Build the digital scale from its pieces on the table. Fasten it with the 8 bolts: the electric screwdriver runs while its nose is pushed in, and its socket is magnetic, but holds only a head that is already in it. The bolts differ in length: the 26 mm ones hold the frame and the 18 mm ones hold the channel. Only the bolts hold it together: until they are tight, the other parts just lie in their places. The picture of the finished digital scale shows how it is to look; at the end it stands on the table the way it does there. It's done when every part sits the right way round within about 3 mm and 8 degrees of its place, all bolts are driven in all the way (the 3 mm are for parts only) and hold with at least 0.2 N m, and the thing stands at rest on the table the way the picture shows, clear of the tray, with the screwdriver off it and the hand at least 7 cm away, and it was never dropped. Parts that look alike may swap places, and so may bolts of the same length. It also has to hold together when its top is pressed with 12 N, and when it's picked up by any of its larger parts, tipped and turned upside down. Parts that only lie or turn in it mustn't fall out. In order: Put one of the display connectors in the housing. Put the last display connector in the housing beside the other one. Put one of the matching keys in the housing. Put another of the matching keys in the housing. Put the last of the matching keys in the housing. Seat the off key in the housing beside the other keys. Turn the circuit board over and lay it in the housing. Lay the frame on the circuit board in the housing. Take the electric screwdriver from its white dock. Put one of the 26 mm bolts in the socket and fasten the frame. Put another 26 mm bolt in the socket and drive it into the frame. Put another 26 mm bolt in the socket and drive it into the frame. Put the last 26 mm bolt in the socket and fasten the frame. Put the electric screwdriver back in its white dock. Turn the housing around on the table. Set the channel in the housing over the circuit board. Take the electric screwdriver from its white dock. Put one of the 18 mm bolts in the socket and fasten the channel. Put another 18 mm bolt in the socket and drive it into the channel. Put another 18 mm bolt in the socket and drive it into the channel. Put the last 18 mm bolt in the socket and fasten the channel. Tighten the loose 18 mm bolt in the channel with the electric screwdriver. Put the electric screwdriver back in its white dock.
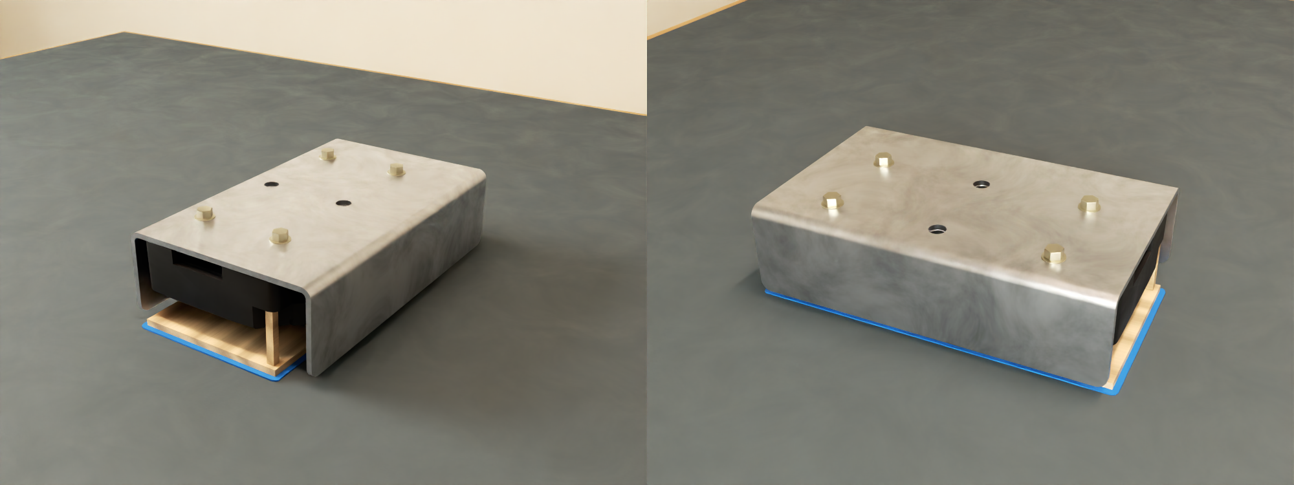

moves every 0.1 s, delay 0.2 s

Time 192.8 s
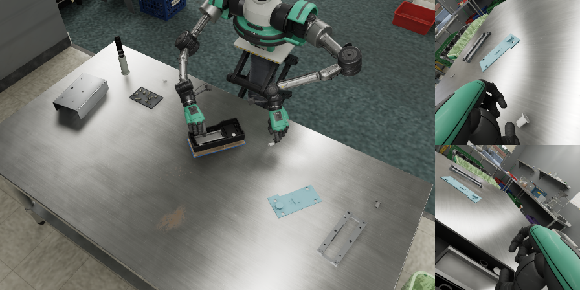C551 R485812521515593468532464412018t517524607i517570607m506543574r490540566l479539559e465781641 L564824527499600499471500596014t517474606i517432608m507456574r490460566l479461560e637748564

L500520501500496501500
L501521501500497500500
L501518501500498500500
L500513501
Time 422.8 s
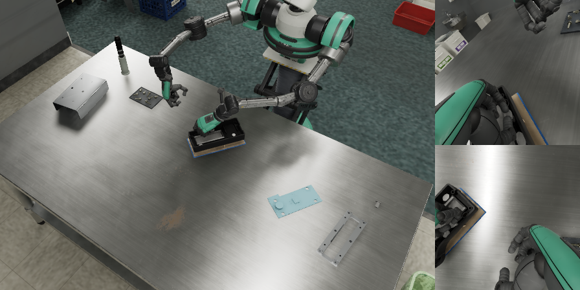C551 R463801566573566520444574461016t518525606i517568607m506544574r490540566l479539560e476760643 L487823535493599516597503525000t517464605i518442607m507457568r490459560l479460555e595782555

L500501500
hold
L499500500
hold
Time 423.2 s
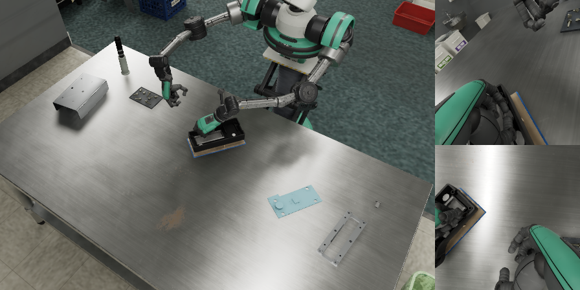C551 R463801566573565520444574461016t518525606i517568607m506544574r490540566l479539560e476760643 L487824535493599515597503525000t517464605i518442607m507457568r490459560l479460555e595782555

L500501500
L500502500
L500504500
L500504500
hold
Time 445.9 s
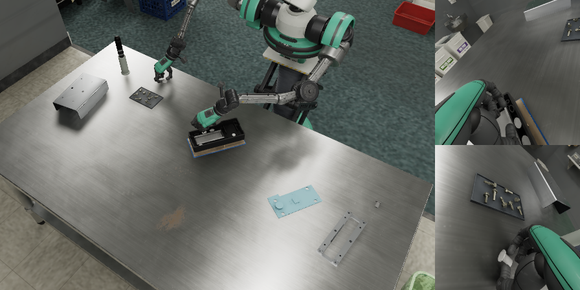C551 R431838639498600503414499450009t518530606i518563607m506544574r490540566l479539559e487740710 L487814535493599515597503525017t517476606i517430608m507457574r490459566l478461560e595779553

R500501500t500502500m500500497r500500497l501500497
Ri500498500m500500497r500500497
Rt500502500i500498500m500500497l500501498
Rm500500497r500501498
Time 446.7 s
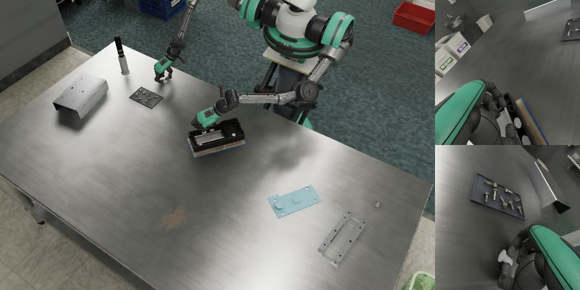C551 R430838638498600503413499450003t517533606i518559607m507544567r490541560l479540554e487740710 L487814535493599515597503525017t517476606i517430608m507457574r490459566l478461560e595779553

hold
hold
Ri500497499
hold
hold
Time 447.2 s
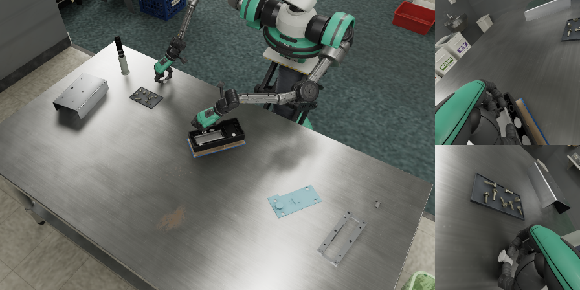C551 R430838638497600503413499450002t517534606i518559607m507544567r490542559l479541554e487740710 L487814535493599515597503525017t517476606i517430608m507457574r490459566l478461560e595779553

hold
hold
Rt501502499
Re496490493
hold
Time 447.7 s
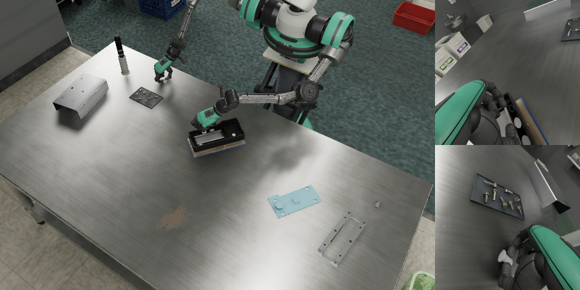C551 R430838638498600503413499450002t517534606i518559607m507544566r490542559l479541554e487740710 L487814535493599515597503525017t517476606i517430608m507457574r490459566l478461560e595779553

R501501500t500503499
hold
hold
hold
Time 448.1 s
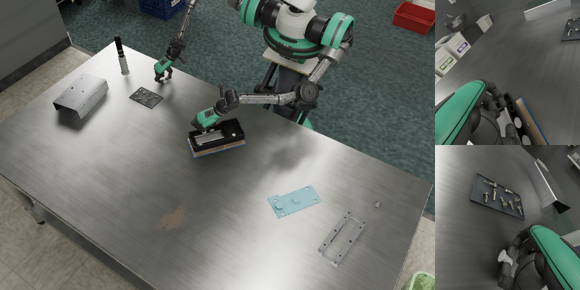C551 R430838638498600503413499450002t518534606i518559607m507544566r490542559l479541554e486738708 L487814535493599515597503525017t517476606i517430608m507457574r490459566l478461560e595779553

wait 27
R500500501 L501499500
R500493501 L504495500499503500500
R501484499 L509489499498506500500
R502478494500498500500 L516480499497510500500
R505477487500496499500 L521473500497514500500
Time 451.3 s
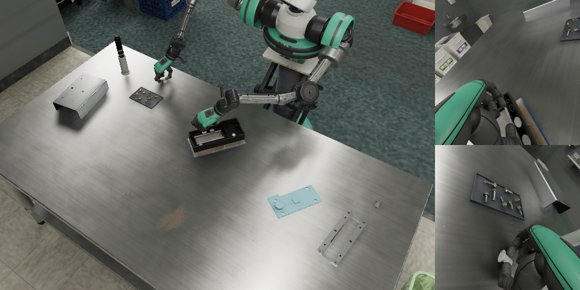C551 R430836639498600503413499450002t518534606i518559607m507544566r490542559l479541554e487736709 L488813535493599515597503522017t517476606i517430608m507457574r490459566l478461560e597779552

R510480475499494499500 L523469500496516500500
R515484462499491499500 L524467499496517500500
R517487456499489498500 L525467499495518500500
R517487454498488498500 L525468499494519501500
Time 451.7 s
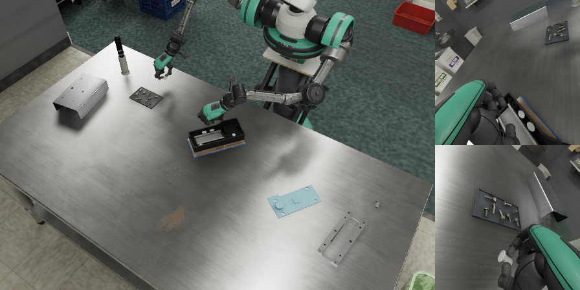C551 R434827630498600502417500444002t518534606i518559607m507544566r490542559l479541554e486735708 L497801535495599510600505502017t517476606i517430608m507457574r490459566l478461560e603777546

R518486454498488499500 L524471497493519502500
R520486454498488499500 L522474497493519502500
R520486453498489498500 L520477496492519503500
R519486453498489498500 L519479495490518505500
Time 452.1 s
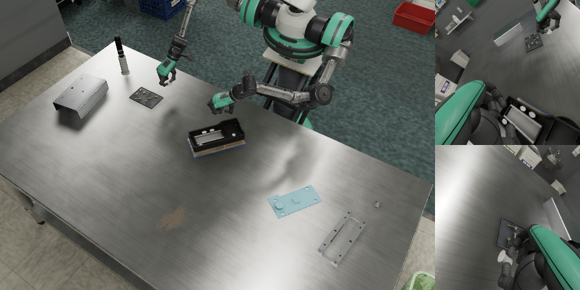C551 R442821610501600500429500430002t518534606i518559607m507544566r490542559l479541554e482743703 L508788534494600501596506474017t517476606i517430608m507457574r490459566l478461560e608774542

R520487453498488498500 L517483493490517506500
R521487454498488498500 L515485492490517506500
R522486455498488498500e491522469 L514488492490517507500
R522485455498488499500 L512490491489516508500
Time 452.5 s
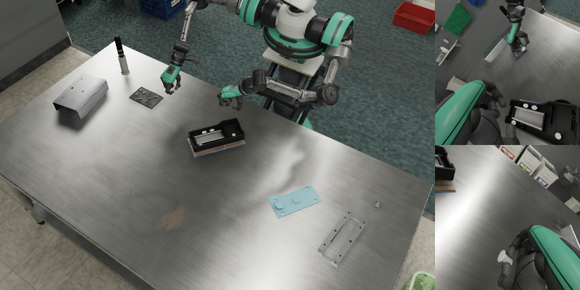C551 R451816590504600498442500418002t518534606i518559607m507544566r490542559l479541554e477756692 L515779531485598488585507448017t517476606i517430608m507457574r490459566l478461560e613772539

R523486455499488499500 L510493490489515510500
R523488455499488498500 L509496490491515511500
R523486454499488498500 L507497488491514512500
R524485455499489498500 L505499488491513512500
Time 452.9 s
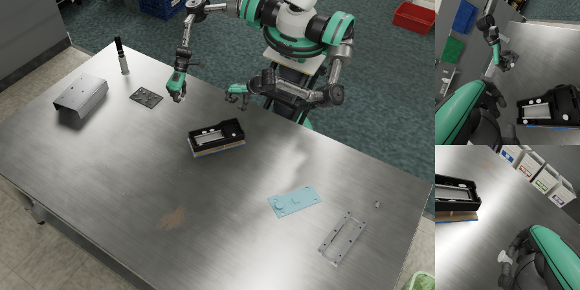C551 R462810570507600497459500409002t518534606i518559607m507544566r490542559l479541554e475765676 L520775527468592477570507428017t517476606i517430608m507457574r490459566l478461560e619773538

R525486456499489498500e500506456 L504501487492513513500
R525486457499488498500 L504503487492513514500
R526486457499488498500 L503505486492512515500
R527486458499489498500 L502506486493512516500
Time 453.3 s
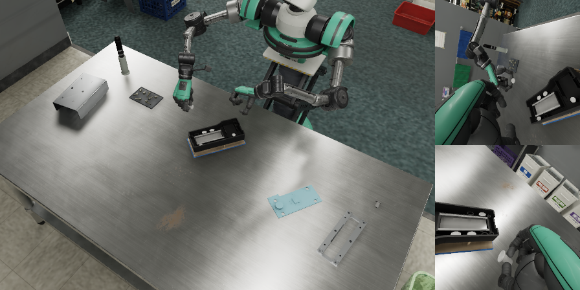C551 R472804550511599498475501403002t518534606i518559607m507544566r490542559l479541554e475768656 L521775521446580474552508415017t517476606i517430608m507457574r490459566l478461560e624777539

R527486459499489498500 L501507486493512516500
R526485459499488498500 L500507486493512516500
R527485459499488498500 L500507486493512516500
R528487459499489498500 L498508486493512515500
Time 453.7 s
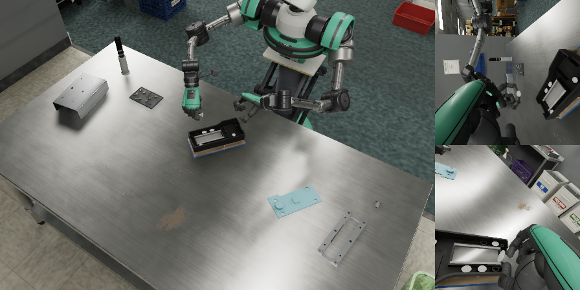C551 R485798532515599500493501400002t518534606i518559607m507544566r490542559l479541554e481768636 L521777515425562478534507406017t517476606i517430608m507457574r490459566l478461560e626782541

R528487459499489498500 L490510487494510512500
R527488461499490498500 L480512490496507509500
R522490469499492499500 L479511494497504505500
R515493479499494499500 L484508497
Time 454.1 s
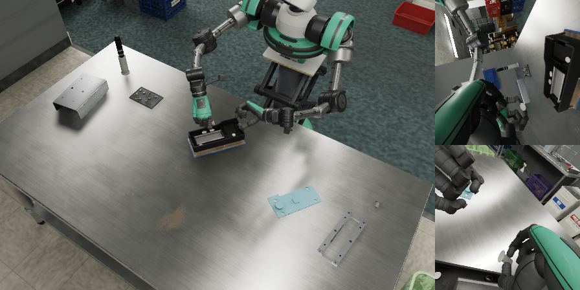C551 R497792514518598503511501401002t518534606i518559607m507544566r490542559l479541554e492762616 L517780509411543487517504401017t517476606i517430608m507457574r490459566l478461560e619783542

R508496489 L492504499
Rt501502500
L500499501
hold
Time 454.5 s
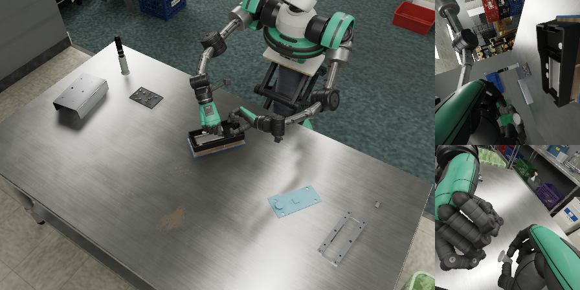C551 R503790506519598504518500402002t518534606i518559607m507544566r490542559l479541554e498758609 L512783508409541488514502401017t517476606i517430608m507457574r490459566l478461560e615781543

Rt500503499i501497499
hold
hold
hold
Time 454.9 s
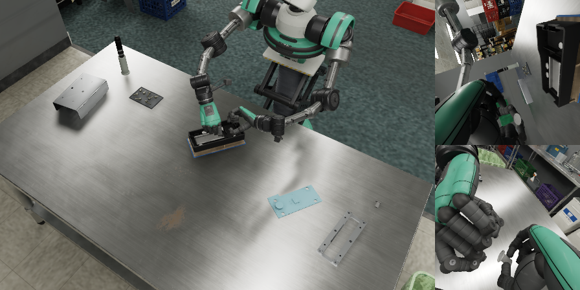C551 R503790506519598503518500402002t518534607i519558607m507544566r490542559l479541554e498759609 L512783508410541488514502401017t517476606i517430608m507457574r490459566l478461560e615781543

hold
hold
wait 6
R500499500501499500500
hold
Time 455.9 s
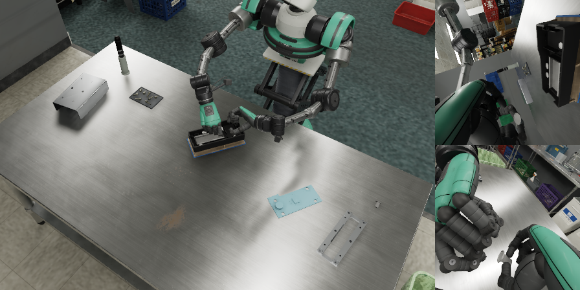C551 R503790506519598503518500402002t518534607i519558608m507544566r490542559l479541554e498759609 L512783508410541488515502401017t517476606i517430608m507457574r490459566l478461560e615781543

R501499500500500500500
hold
R500500501
hold
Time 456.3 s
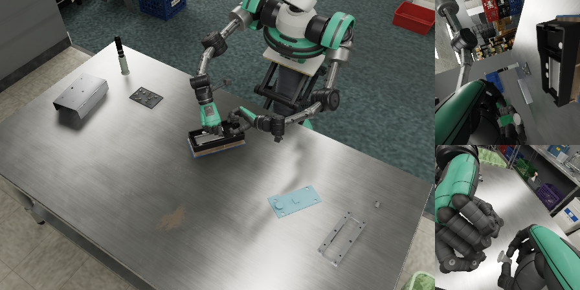C551 R503790506519598504519500402002t518534607i519558608m507544566r490542559l479541554e499758609 L512783508410541488515502401017t517476606i517430608m507457574r490459566l478461560e615781543

hold
hold
hold
hold
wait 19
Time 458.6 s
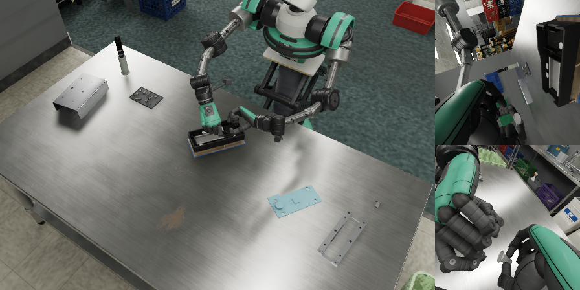C551 R503790506519598504519500402002t518534607i519558608m507544566r490542559l479541554e498758609 L512783508410541488515502401017t517476606i517430608m507457574r490459566l478461560e615781543

hold
hold
L500500500
L495503499500500501500
L490506498501501502500
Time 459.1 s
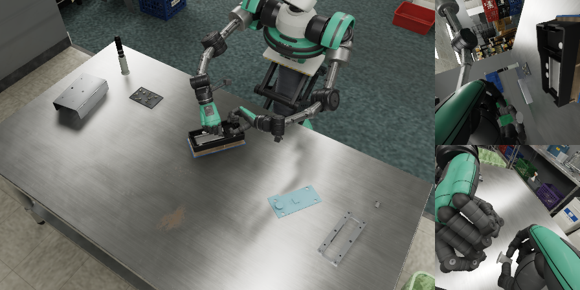C551 R503790506519598504519500402001t518534607i519558607m507544566r490542559l479541554e498758609 L512783508410541488515502401017t517476606i517430608m507457574r490459566l478461560e615781543

L488506498
L490505499500500501500
L491504500
L492503500
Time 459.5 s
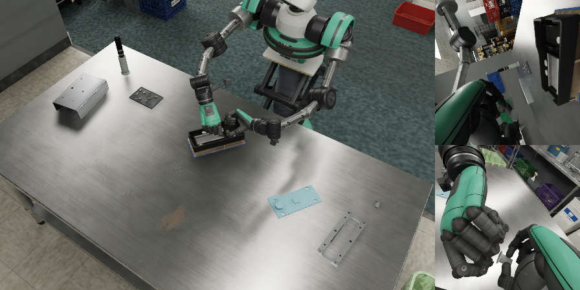C551 R503790506519598504519500402001t518534607i519558607m507544566r490542559l479541554e498758609 L507786507409539489513503401017t517476606i517430608m507457574r490459566l478461560e611779544

L495501500
hold
hold
hold
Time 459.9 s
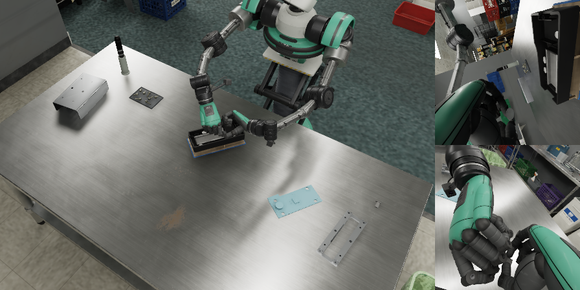C551 R503790506519598504519500402001t518534607i519558607m507544566r490542559l479541554e498758609 L505787507409539489514503401017t517476606i517430608m507457574r490459566l478461560e609778544

hold
L500500500
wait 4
Rt501503498
hold
hold
hold
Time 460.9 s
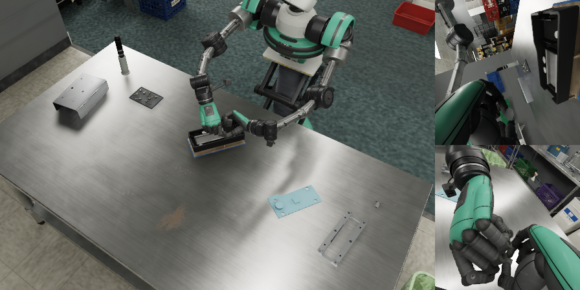C551 R503790506519598504519500402001t518534606i519558607m507544566r490542559l479541554e498758609 L505787507409539489514503401017t517476606i517430608m507457574r490459566l478461560e609778544

hold
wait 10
Rt500503499
hold
hold
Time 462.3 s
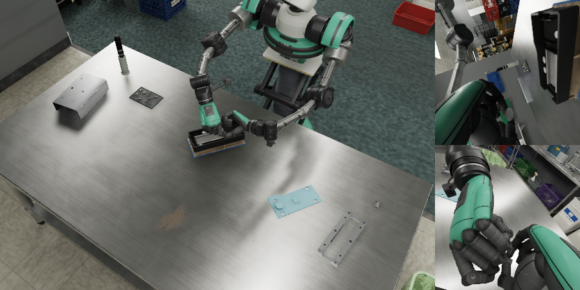C551 R503790506519598504519500402001t518534606i519558607m507544566r490542559l479541554e498758609 L505787507409539489514503401017t517476606i517430608m507457574r490459566l478461560e609778544

hold
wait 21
L500500500499500502500
L501501500497501505500
L501502500495501509500
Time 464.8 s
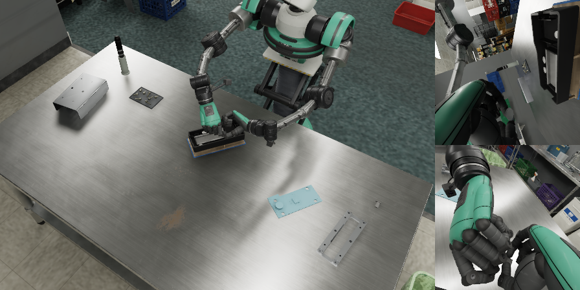C551 R503790506519598504519500402001t518534606i519558607m507544566r490542559l479541554e498758609 L505787507408538488514503401017t517476606i517430608m507457574r490459566l478461560e609778544

L501502500494501512500
L502503500493501512500
L501502500494501510500
L500501500496500508500
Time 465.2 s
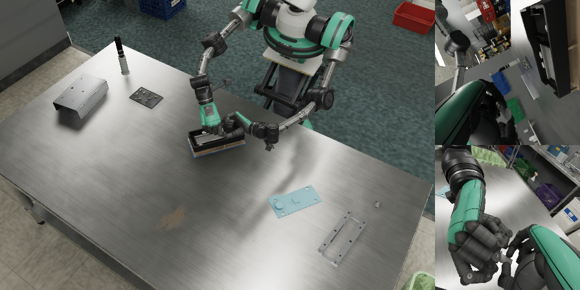C551 R503790506519598504519500402001t518534606i519558607m507544566r490542559l479541554e498758609 L505788507403522487512496401017t517476606i517430608m507457574r490459566l478461560e611783546

L500500501498500504500
hold
hold
L500500500
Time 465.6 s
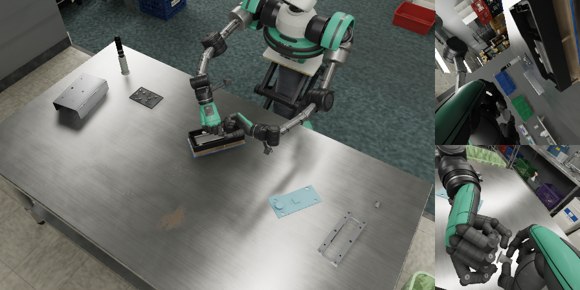C551 R503790506519598504519500402001t518534606i519558607m507544566r490542559l479541554e498758609 L505788507402515487512492401017t517476606i517430608m507457574r490459566l478461560e611785547

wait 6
Rt501503499
hold
hold
hold
hold
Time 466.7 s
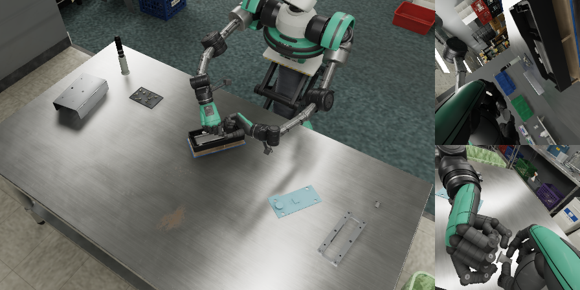C551 R503790506519598504519500402001t518535607i519558607m507544566r490542559l479541554e498758609 L505788507402515487512493401017t517476606i517430608m507457574r490459566l478461560e611785547

hold
hold
hold
Ri500498499
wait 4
